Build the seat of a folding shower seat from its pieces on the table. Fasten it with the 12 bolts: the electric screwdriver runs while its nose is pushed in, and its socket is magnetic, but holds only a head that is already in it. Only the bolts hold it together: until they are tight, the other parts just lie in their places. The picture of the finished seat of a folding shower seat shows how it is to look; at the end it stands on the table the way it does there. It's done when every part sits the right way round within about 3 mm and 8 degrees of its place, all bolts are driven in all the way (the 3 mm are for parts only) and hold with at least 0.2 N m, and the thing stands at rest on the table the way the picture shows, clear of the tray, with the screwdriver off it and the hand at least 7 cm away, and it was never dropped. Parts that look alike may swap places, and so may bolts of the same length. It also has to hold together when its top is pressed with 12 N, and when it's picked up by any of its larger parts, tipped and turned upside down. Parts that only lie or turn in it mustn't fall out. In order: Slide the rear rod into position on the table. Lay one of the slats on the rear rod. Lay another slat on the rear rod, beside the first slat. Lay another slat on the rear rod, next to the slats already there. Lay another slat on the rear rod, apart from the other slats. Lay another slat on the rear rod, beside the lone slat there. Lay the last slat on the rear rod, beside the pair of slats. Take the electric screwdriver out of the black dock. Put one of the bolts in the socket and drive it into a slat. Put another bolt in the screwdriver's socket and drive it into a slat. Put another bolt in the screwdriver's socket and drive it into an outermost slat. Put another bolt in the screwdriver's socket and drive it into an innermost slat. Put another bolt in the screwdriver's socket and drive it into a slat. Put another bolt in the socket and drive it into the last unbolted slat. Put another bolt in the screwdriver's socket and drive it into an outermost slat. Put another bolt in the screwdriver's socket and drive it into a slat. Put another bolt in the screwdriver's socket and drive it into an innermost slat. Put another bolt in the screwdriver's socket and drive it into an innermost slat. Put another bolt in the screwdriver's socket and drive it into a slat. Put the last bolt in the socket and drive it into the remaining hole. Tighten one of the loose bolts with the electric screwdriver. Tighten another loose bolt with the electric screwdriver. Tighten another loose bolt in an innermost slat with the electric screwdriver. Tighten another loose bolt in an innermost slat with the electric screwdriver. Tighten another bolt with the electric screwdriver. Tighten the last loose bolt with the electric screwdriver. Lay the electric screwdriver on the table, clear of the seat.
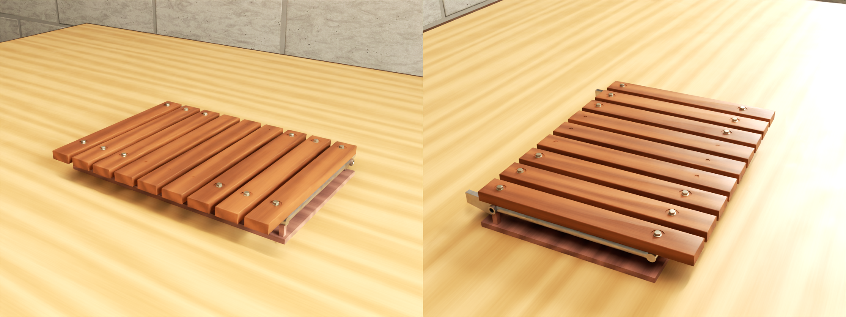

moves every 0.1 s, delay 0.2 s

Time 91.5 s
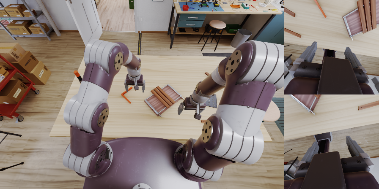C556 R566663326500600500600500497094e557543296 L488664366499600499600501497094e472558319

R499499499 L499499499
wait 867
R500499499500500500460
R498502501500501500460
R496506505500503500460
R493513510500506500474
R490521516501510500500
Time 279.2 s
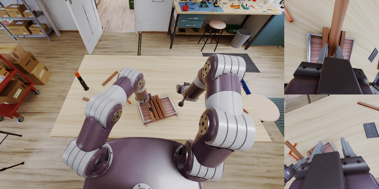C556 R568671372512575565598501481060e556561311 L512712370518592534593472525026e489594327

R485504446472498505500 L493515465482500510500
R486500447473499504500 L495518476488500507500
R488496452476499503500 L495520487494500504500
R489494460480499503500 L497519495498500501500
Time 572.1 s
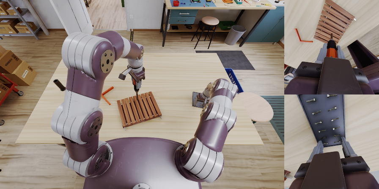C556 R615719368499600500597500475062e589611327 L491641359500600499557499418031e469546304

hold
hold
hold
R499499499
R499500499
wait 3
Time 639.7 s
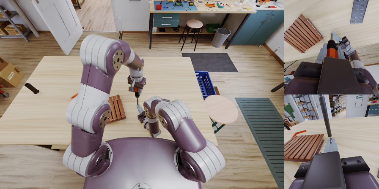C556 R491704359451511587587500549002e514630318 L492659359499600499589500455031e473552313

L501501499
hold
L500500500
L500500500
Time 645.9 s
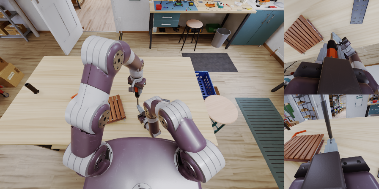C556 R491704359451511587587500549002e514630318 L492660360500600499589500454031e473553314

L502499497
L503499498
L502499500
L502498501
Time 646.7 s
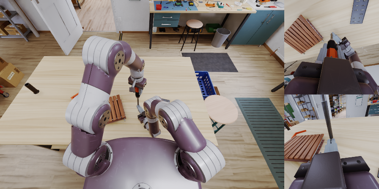C556 R491704359451512587587500549002e514630318 L492660360500600499589500454031e474554314

L499498498500509500500
L501499497500518500500
L501499497500533500500
L501499497500543500500
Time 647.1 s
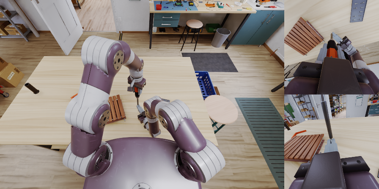C556 R491704359451511587587500549002e514630318 L492660360500600499581499441031e474554314

L501499498500546500500
L500499499500547500500
L500499499500547500500
L500499499501531500500
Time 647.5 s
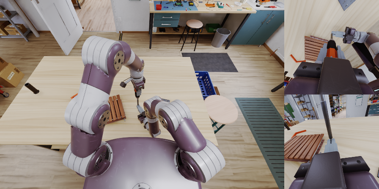C556 R491704359452512587587500549002e514630318 L492660360499600498533498406031e474554314

L501500498501492500500
L501499499501460500500
L501499499500449500500
L500499500500447499500
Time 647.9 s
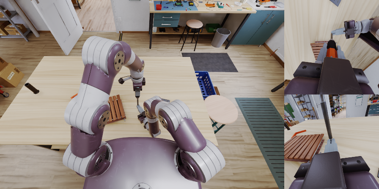C556 R491704359452512587587500549002e514630318 L492661359499600499528499404031e474554314

L500500499501447499500
L500499499500456500500
L500498499500477499500
hold
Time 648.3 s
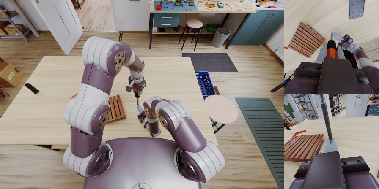C556 R491704359452511587587500549002e514630318 L492661360499600499586500450031e474554314

hold
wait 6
R500499499500500500518
hold
hold
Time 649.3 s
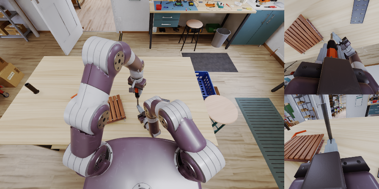C556 R491704359452511587587500549002e514630318 L492661360499600499589500454031e474554314

hold
hold
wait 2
R502499496
R504499493
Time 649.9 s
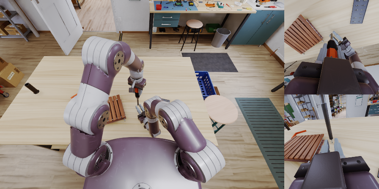C556 R491704359452511587587500549020e514630318 L492661360500600499589500454031e474554314

R508499492500501499500 L499497499
R512500493499501497492 L497495500500499500500
R516503498498502493500 L490496503500496500500
R520506507496504490500 L482498506500492500500
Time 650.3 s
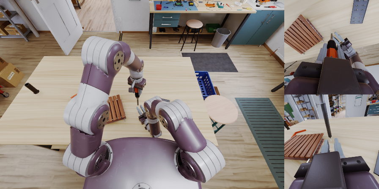C556 R495704356453513587588498548013e515630318 L491660360500600499589500455031e473553314

R525509518493506486500 L473502510500489501500
R528512527491506481500 L465506513500486501500
R530514530489504478500 L459509515501484500500
R531515529487503477500 L456509516501483500500
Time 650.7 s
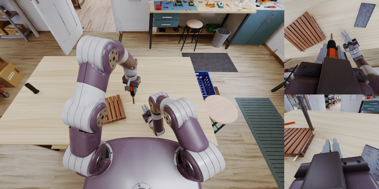C556 R505709364464531588589483543012e522623324 L480662364500600498595500470031e467555318

R533514527484501475500 L456511517500482501500
R535512525482499474500 L457512518500482501500
R532510521480495476500 L457512518501483500500
R528509517478492478500 L456510517501484500500
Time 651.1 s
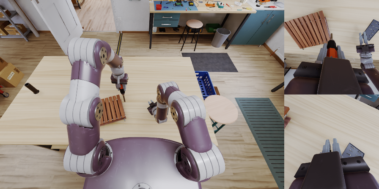C556 R520716377482560578579462548012e531612330 L461668372500600498600500497031e457560324

R525505513477490481500 L456510515500484501500
R522501509477488483500 L457511515501485501500
R519496506476485485500 L463512513501488501500
R518492503475484487500 L472511510501490501500
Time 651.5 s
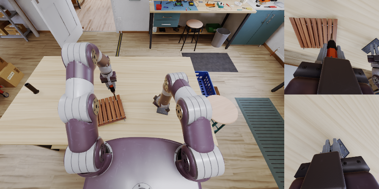C556 R531719382492584554560460570012e537604333 L444673379500600498598500518031e449566328

R517490501476484490500 L482509506501494501500
R514490500478484493500 L491506502500497500500
R510495499481486496500 L497502500
R507502498486489498500
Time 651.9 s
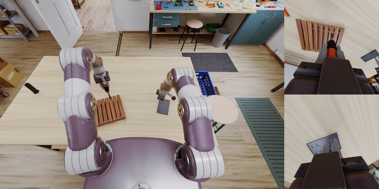C556 R538716384498598520534482592012e541599336 L433678383500600499595500530031e442573332

R504508498491493499500
R502512499496497500500
R501512499499499500500
R501509498
